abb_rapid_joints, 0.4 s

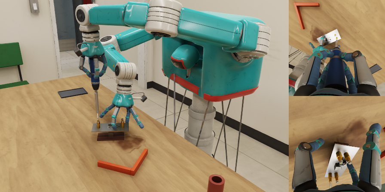R joints 72 23 -78 100 61 -77 52, 406 7 810, 17 14 -98, 75 62 22, 85, tips 0 -49 123, 92 0 112, 0 50 123, -96 0 108. L joints 108 19 -84 63 -69 87 64, 493 -24 1019, -2 -1 -100, 100 -1 -2, 22, tips 0 15 120, 18 0 121, 0 -20 122, -17 0 122. Torso joints 421. Base. Camera 712 886 1315, -39 -84 -38, -91 42 1
T_ROB_R: MoveAbsJ [71.7,23.1,-78.4,99.7,61.2,-76.7,52.5], vmax, fine, tool0;
T_ROB_R: g_MoveTo 85.4;
T_ROB_R: Set_thumb [0.0,-49.2,123.0];
T_ROB_R: Set_index [92.4,0.0,111.9];
T_ROB_R: Set_middle [0.0,49.6,122.9];
T_ROB_R: Set_ring [-96.0,0.0,108.3];
T_ROB_L: MoveAbsJ [107.5,18.8,-84.5,62.7,-69.5,86.7,63.9], vmax, fine, tool0;
T_ROB_L: g_MoveTo 21.6;
T_ROB_L: Set_thumb [0.0,15.0,119.8];
T_ROB_L: Set_index [18.4,0.0,121.2];
T_ROB_L: Set_middle [0.0,-20.0,121.7];
T_ROB_L: Set_ring [-17.3,0.0,121.8];
Set_torso [420.5];
Set_base [0.0,0.0,0.0];

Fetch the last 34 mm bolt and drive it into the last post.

T_ROB_R: g_MoveTo 85.9;
T_ROB_R: Set_thumb [0.0,-49.5,123.0];
T_ROB_R: Set_index [96.0,0.0,108.3];
T_ROB_R: Set_middle [0.0,50.1,122.9];
T_ROB_R: Set_ring [-95.9,0.0,108.3];
T_ROB_L: MoveAbsJ [106.9,18.6,-84.8,63.0,-69.9,86.0,64.1], vmax, fine, tool0;
T_ROB_L: g_MoveTo 6.7;
T_ROB_L: Set_thumb [0.0,-10.0,101.8];
T_ROB_L: Set_index [-19.6,6.0,88.2];
T_ROB_L: Set_middle [-1.0,15.0,95.7];
T_ROB_L: Set_ring [21.7,6.0,85.8];
